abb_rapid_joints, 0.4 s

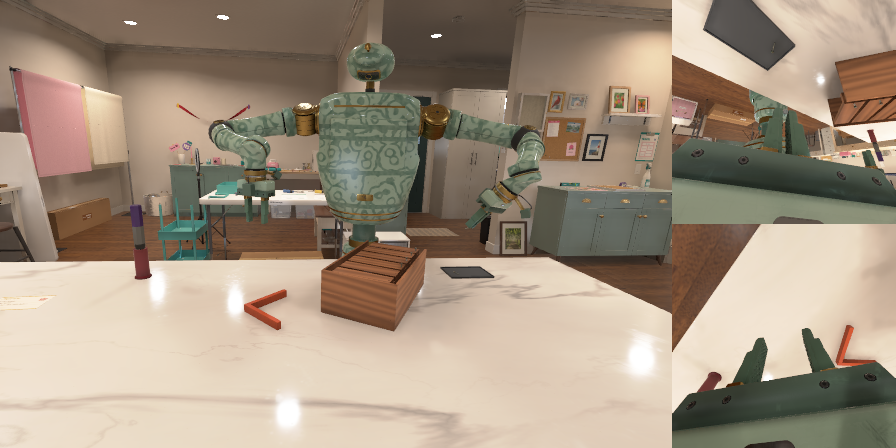R joints 65 70 -78 118 103 -97 -82, 378 -331 187, 0 0 -100, 34 94 0, 48. L joints 41 80 -59 106 141 -93 85, 300 342 186, -31 -52 -79, 71 -68 18, 6. Torso joints 390. Base. Camera 1384 17 417, -97 -10 -23, -10 99 2
T_ROB_R: MoveAbsJ [65.2,69.7,-77.9,118.0,103.2,-97.0,-82.0], vmax, fine, tool0;
T_ROB_R: g_MoveTo 47.7;
T_ROB_L: MoveAbsJ [40.6,79.6,-59.2,105.8,140.6,-92.5,85.5], vmax, fine, tool0;
T_ROB_L: g_MoveTo 6.2;
Set_torso [389.8];
Set_base [0.0,0.0,0.0];

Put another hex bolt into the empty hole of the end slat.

T_ROB_R: MoveAbsJ [65.1,69.7,-77.8,118.0,103.1,-97.0,-82.1], vmax, fine, tool0;
T_ROB_L: MoveAbsJ [48.8,69.5,-56.6,111.5,124.9,-92.1,97.1], vmax, fine, tool0;
T_ROB_L: g_MoveTo 0.2;
